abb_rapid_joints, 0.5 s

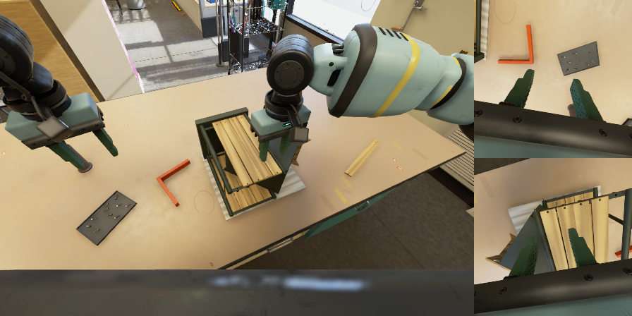R joints 119 27 -91 102 96 -92 53, 466 -90 223, -4 -2 -100, -38 92 0, 46. L joints 120 63 -83 120 -82 99 -93, 419 297 269, 0 0 -100, -49 87 0, 56. Torso joints 428. Base. Head 0 52. Camera 178 0 570, 62 0 -79, 0 -100 0
T_ROB_R: MoveAbsJ [118.8,26.8,-90.6,102.1,96.1,-92.2,52.8], vmax, fine, tool0;
T_ROB_R: g_MoveTo 45.9;
T_ROB_L: MoveAbsJ [120.0,63.5,-82.6,120.2,-81.5,99.2,-93.0], vmax, fine, tool0;
T_ROB_L: g_MoveTo 55.8;
Set_torso [427.9];
Set_base [0.0,0.0,0.0];
Set_head [-0.1,52.0];

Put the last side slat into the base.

T_ROB_R: MoveAbsJ [125.6,23.5,-85.2,98.9,102.6,-98.0,54.2], vmax, fine, tool0;
T_ROB_R: g_MoveTo 69.2;
T_ROB_L: MoveAbsJ [119.5,63.4,-83.0,120.1,-81.9,98.8,-93.2], vmax, fine, tool0;
Set_torso [430.4];
Set_base [0.0,-0.1,0.0];
